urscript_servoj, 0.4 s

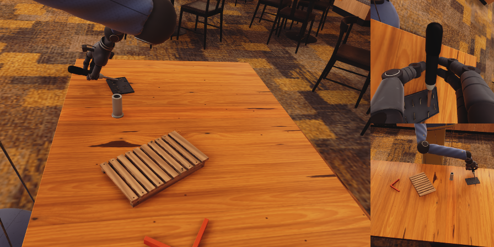R joints 68 10 -100 90 -52 3 84, 565 269 73, -31 47 -83, 23 88 42, 23, tips 0 -25 176, 15 21 178, -15 21 178. Torso joints 857. Base. Camera 274 -962 708, 46 67 -58, 86 -50 10
servoj([1.1869, 0.1832, -1.7470, 1.5694, -0.9099, 0.0535, 1.4634])
rq_move(216)
set_thumb([0.000, -0.025, 0.176])
set_index([0.015, 0.021, 0.178])
set_middle([-0.015, 0.021, 0.178])
set_torso([0.857])
set_base([0.000, 0.000, 0.0000])

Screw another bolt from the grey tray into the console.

servoj([1.1904, 0.1822, -1.7447, 1.5596, -0.9131, 0.0624, 1.4582])
rq_move(242)
set_thumb([0.000, -0.003, 0.167])
set_index([0.015, 0.006, 0.172])
set_middle([-0.015, 0.003, 0.171])
